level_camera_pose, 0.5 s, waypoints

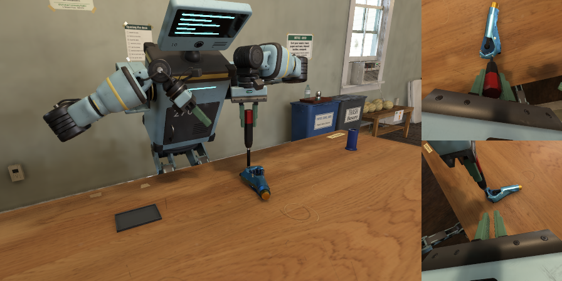R -21 168 752, 64 77 4, 6 0 -100, 12. L 118 186 780, 1 100 1, -100 1 3, 27. Base. Camera 1143, -1 29 96, 100 5 0
R495542438564577504506500400012 L529546445501600501400501503027 B500500500

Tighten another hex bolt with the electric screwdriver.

R495542438564577504505500400012 L529548445500600500400500503001
